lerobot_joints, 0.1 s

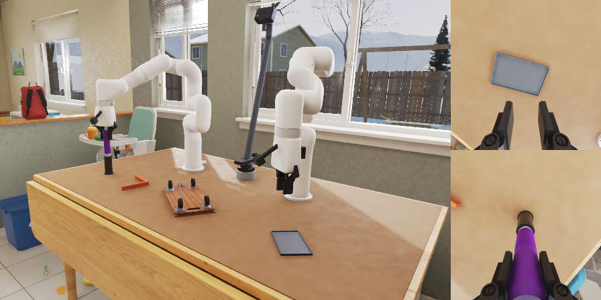R joints -12 -2 -23 122 0 59 -60, 438 -588 211, 2 1 -100, 42 -91 0, 31. L joints -23 -4 2 128 0 56 -51, 468 481 192, 0 0 -100, -50 -86 0, 30. Camera 1305 929 500, -76 -62 -21, -64 77 2
{"right_j1.pos": -11.8, "right_j2.pos": -2.1, "right_j3.pos": -22.7, "right_j4.pos": 122.2, "right_j5.pos": 0.1, "right_j6.pos": 58.8, "right_j7.pos": -59.5, "right_grip.pos": 35, "left_j1.pos": -22.6, "left_j2.pos": -4.2, "left_j3.pos": 2.3, "left_j4.pos": 127.8, "left_j5.pos": 0.4, "left_j6.pos": 56.5, "left_j7.pos": -50.7, "left_grip.pos": 34}

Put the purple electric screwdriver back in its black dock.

{"right_j1.pos": -11.8, "right_j2.pos": -2.1, "right_j3.pos": -22.7, "right_j4.pos": 122.3, "right_j5.pos": 0.2, "right_j6.pos": 58.7, "right_j7.pos": -59.6, "right_grip.pos": 0, "left_j1.pos": -22.6, "left_j2.pos": -4.2, "left_j3.pos": 2.3, "left_j4.pos": 127.8, "left_j5.pos": 0.5, "left_j6.pos": 56.5, "left_j7.pos": -50.7, "left_grip.pos": 34}
